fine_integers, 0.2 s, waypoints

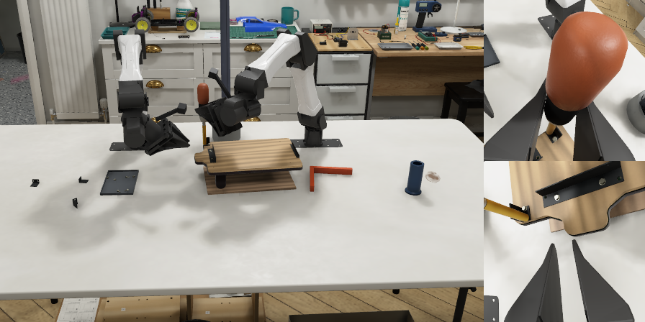R 316 -126 129, -29 63 -72, 95 9 -30, 16. L 243 -80 207, -55 -70 -45, -79 61 3, 29. Camera 1876 -40 835, -90 5 -44, 5 100 0
31643,-12641,12866,-17119,-16870,-3222,1641,24328,-8002,20701,9352,-18593,5432,2945

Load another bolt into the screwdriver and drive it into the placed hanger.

31637,-12647,12862,-17123,-16859,-3225,1641,24329,-8002,20703,9351,-18590,5432,1945
